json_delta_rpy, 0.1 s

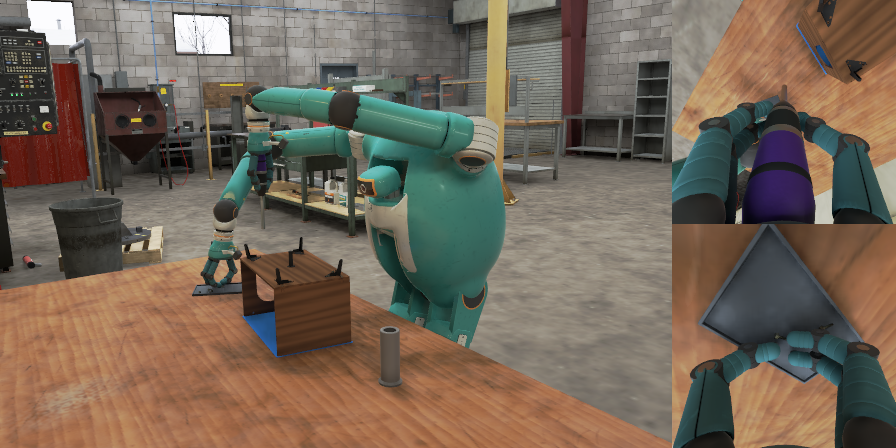R 485 -380 768, 14 -6 -99, 93 35 11, 7, tips 0 -12 129, 12 11 131, -12 11 131. L 408 -204 1091, 1 -4 -100, 77 64 -2, 21, tips 0 19 144, 12 -19 146, -12 -17 146. Base. Camera 1099 1338 1319, -51 -84 -20, -85 52 -3

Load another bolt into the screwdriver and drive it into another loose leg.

{"right": {"position": {"x": -0.5, "y": -0.6, "z": -2.8}}, "left": {"grip": 0.05}}
